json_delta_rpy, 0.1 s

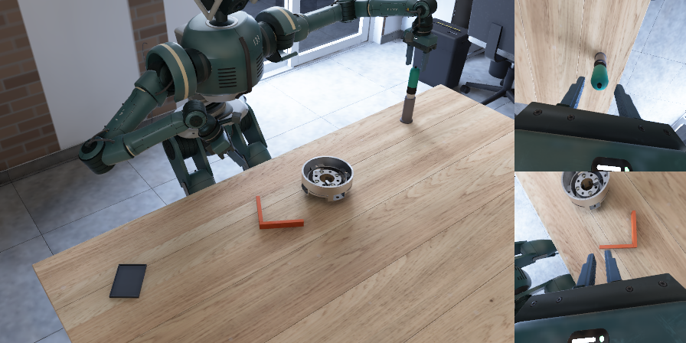R 323 -176 183, 24 50 -83, 91 -42 1, 18. L 346 605 234, 1 1 -100, -100 8 0, 55. Base. Camera 1354 -945 1130, -61 50 -61, 64 77 -2

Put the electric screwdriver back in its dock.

{"left": {"position": {"x": 0.4, "y": -0.3, "z": 8.0}}}
